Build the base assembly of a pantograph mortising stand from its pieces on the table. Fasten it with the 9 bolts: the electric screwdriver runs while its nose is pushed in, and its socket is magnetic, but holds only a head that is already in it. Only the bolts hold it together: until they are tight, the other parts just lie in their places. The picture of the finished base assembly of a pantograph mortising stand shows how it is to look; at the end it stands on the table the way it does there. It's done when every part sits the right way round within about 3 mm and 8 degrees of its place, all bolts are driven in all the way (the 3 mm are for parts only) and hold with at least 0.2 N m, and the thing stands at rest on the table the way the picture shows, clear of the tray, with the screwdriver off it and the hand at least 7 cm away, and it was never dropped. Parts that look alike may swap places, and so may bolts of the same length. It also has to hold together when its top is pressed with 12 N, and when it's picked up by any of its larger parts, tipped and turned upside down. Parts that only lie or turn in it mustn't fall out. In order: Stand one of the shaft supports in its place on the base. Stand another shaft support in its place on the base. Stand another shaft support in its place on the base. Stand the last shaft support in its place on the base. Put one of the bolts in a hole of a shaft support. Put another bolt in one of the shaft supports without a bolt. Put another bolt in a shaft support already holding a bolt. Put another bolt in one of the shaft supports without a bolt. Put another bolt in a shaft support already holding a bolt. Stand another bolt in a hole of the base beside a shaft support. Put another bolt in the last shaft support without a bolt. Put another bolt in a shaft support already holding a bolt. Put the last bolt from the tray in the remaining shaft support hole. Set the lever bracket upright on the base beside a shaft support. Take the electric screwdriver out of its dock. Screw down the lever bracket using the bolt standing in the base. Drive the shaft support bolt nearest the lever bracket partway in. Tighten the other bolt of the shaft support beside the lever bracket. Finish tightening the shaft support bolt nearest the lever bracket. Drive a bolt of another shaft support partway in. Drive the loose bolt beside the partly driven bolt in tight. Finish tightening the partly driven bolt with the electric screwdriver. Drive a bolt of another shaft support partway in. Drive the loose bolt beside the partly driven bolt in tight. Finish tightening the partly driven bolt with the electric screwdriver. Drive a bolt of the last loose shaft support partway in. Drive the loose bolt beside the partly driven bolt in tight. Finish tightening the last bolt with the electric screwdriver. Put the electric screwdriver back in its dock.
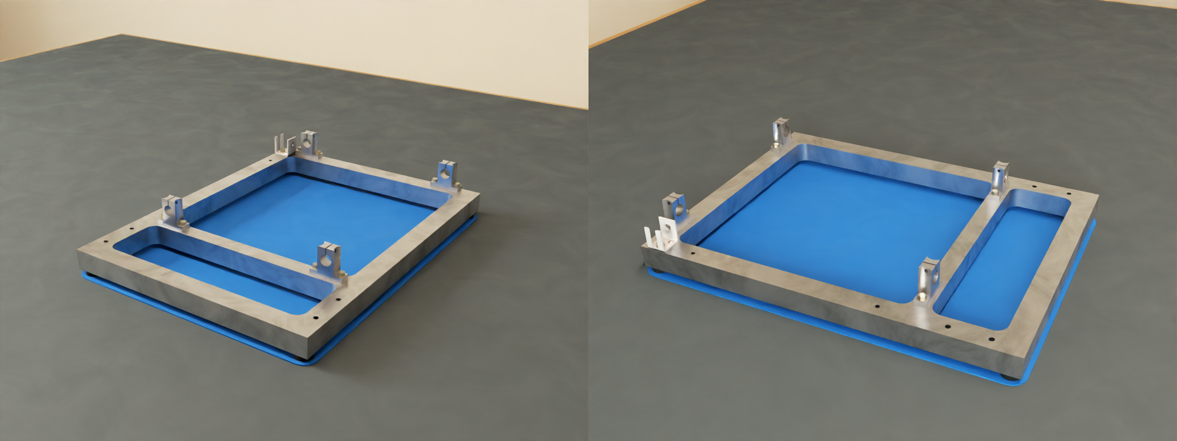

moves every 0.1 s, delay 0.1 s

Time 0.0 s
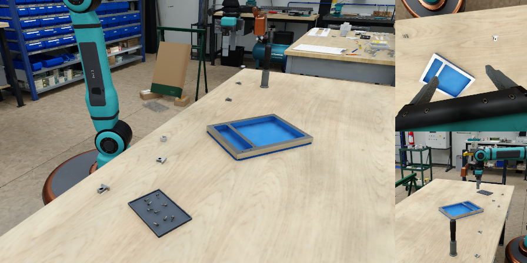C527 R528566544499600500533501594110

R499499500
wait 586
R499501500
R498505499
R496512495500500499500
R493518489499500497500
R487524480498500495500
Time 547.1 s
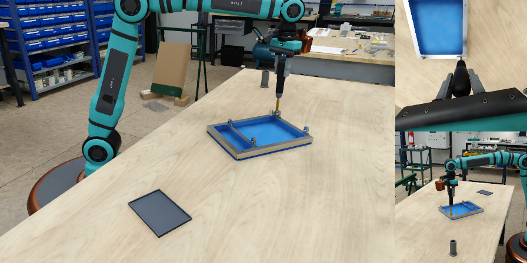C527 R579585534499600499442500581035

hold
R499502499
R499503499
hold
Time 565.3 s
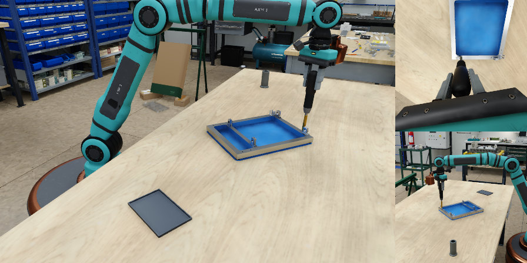C527 R594585496498600498442501581035

R499503501
R499502500
R500500500
R500499501
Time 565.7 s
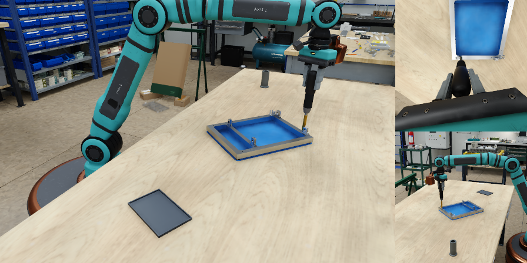C527 R594585496498600498442501581035

R500499501
R500500501
hold
hold
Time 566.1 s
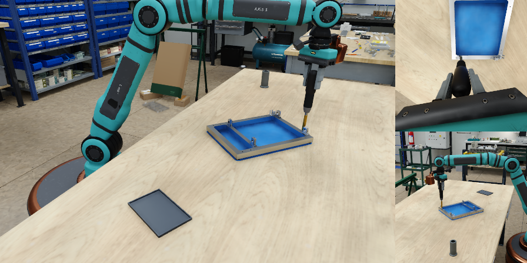C527 R594585496498600498442501581035

hold
hold
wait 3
R500499501
hold
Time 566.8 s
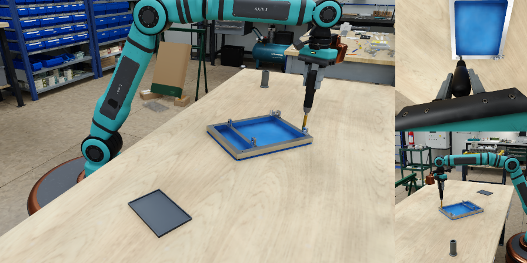C527 R594585496498600498442501581035

R500498502
R501498502
R501498503
R502499502
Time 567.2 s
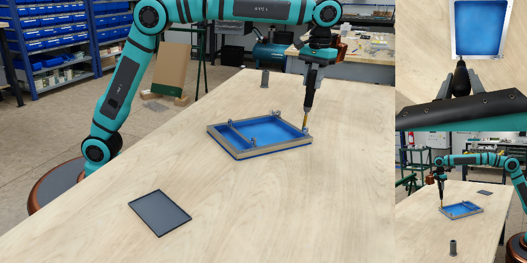C527 R595584496498600498442501581035

hold
R499499500
hold
R498500499
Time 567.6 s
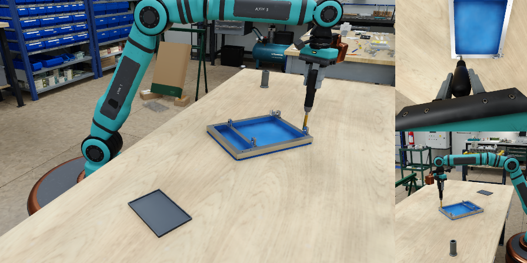C527 R595584497498600498442500581035

R498501499
R498502499
R498503499
R498503499
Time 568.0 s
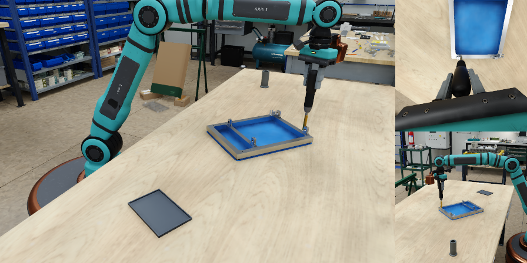C527 R595585497499600499442500581035

R499504499
hold
R500504500
hold
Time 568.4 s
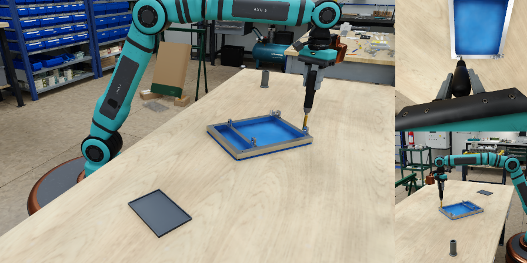C527 R595585496499600499442500581035

R499503501
hold
R498502500
R498501499
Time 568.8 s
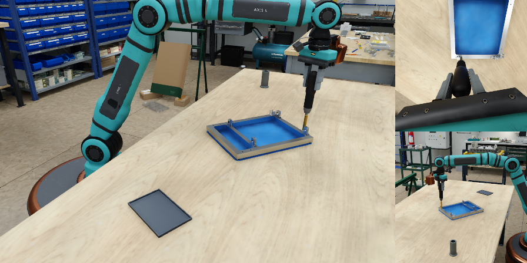C527 R595586497499600499442501581035

R499499499
R499498499
hold
hold
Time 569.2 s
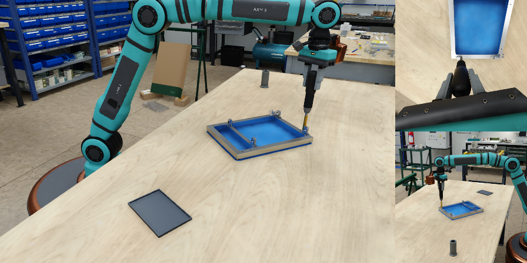C527 R595585496499600499442500581035

hold
hold
hold
hold
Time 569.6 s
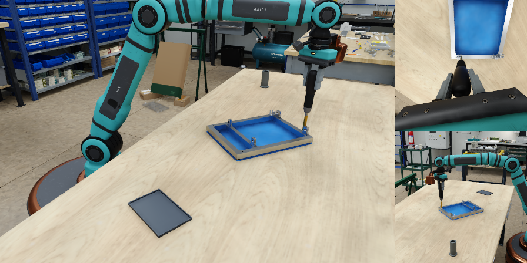C527 R595585496499600499442500581035

hold
hold
hold
hold
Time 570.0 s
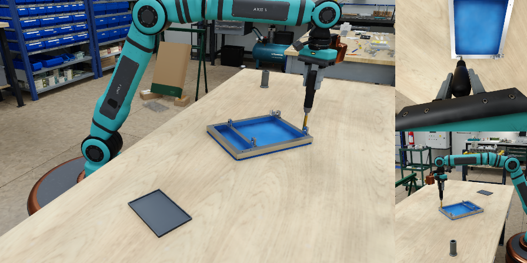C527 R595585496499600499442500581035

hold
hold
R499498500
R499494500
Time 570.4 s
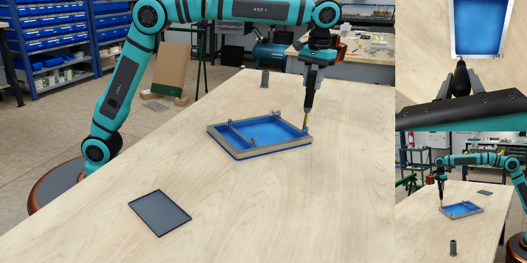C527 R595585496499600499442500581035

R499488500
R499478500
R500469498
R503470492
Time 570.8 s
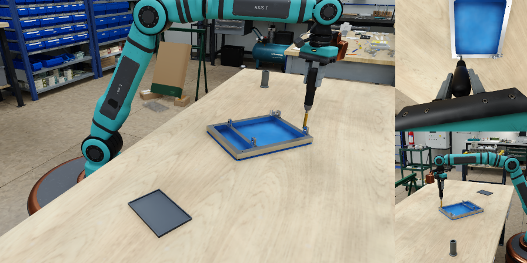C527 R595580496499600499442500581035

R507477487
R508488485
R506496487
hold
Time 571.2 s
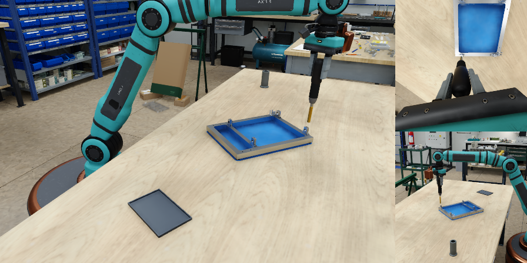C527 R597575492499600499442500581035

hold
hold
hold
hold
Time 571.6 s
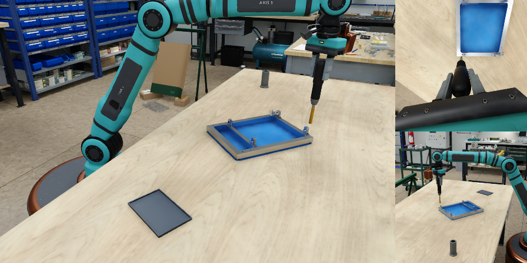C527 R597575491499600499442500581035

hold
hold
hold
hold
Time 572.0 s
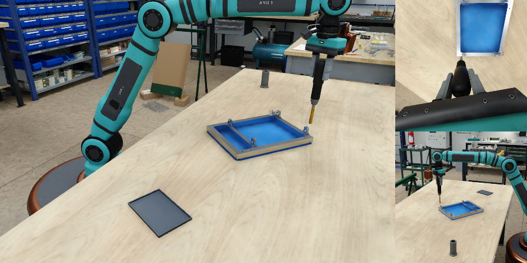C527 R598576491499600499442500581035

hold
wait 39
R499498499
R497499495501499500500
R495501492502499499500
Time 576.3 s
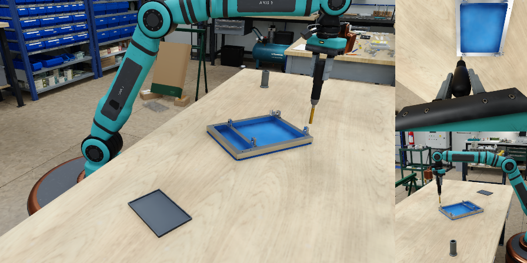C527 R598576491499600499442500581035

R494503490504500499500
R495504491504500499500
R496505492504500499500
R497505494504500499500
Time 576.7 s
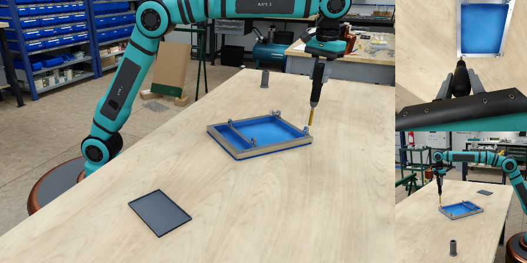C527 R596577488500600503441498581035

R497503496
R498501497502500499500
hold
hold
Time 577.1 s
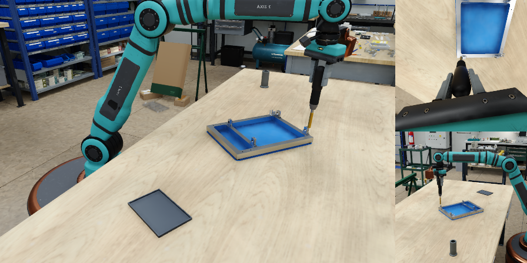C527 R596579487501600506441496581035

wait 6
R499498500
R499500500
R499501501
R499502501
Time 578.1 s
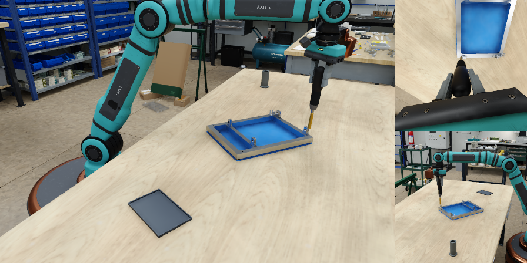C527 R596580487501600506441496581035

R499503501
R498503501
R498504501
R499503501
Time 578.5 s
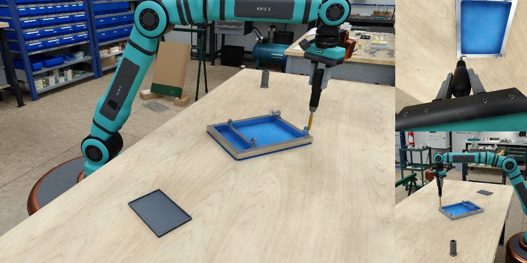C527 R596581487501600506441496581035

R500503501
R500503500
R499502500
R498501500
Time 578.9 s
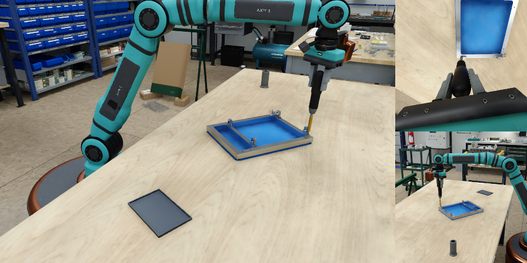C527 R596583487501600506441496581035

hold
hold
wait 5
R500499500
R500501501
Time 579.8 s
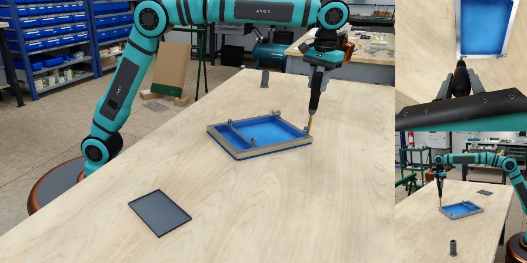C527 R596584488501600506441496581035

hold
hold
R499500500
R500501500
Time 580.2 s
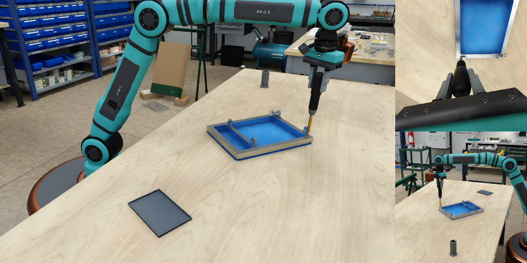C527 R596584488501600507441495581035

hold
R499502500
R499504499
R499504499
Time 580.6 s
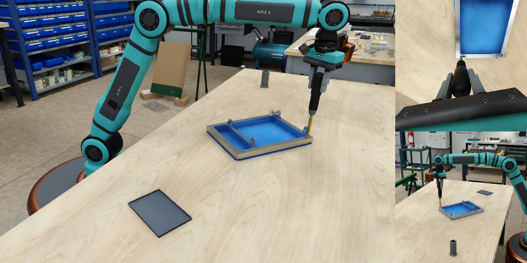C527 R596584488501600507441495581035

R499504500
R500504500
R499504500
hold
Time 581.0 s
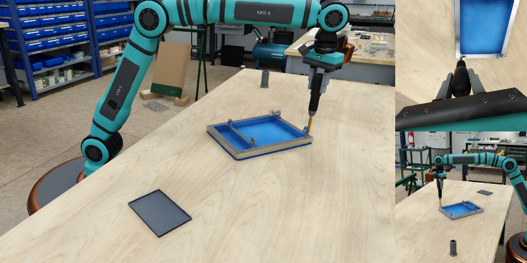C527 R596585488501600507441495581035

R498503499
hold
R499503499
R500503499
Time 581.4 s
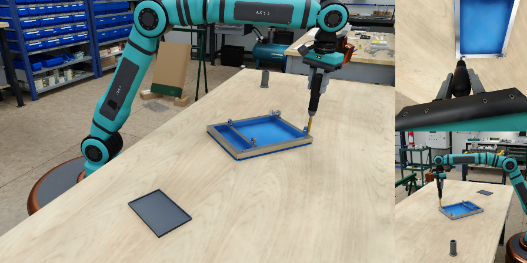C527 R596585488501600507441495581035

R500503501498500501500
R500503503497500501500
R501503505495500501500
R501503505495500501500
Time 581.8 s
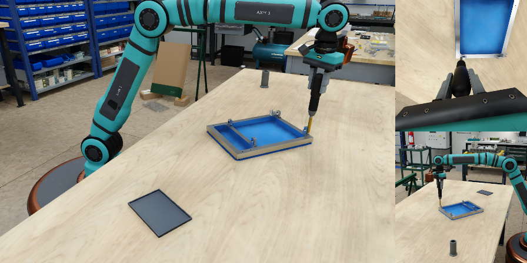C527 R596585489501600505441496581035

R501503505495500502500
R500503504495500502500
R501502504
R500501503497500501500
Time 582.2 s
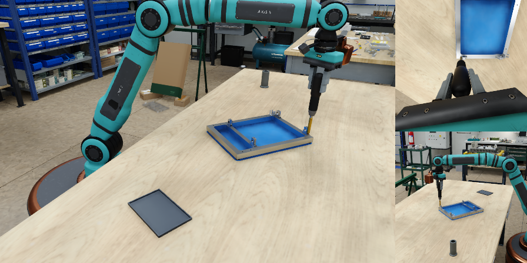C527 R597585490499600500441499581035

hold
R499502501
R498502501
R497502500
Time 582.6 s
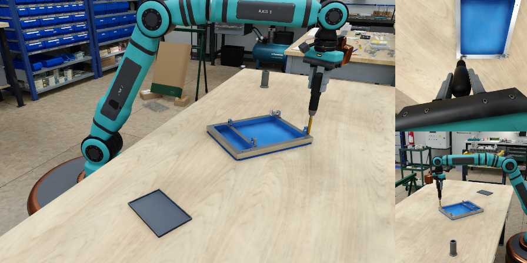C527 R597585491499600499441500581035

hold
R497501499
R498501499
R499501500
